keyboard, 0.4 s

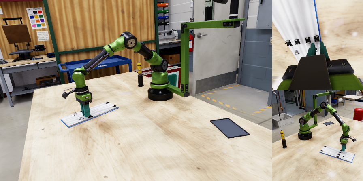R -310 437 920, 0 100 0, 64 0 -77, 18. Camera 473, -3 33 94, 100 8 0

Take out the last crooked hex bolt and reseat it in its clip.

> a1 f6 s1
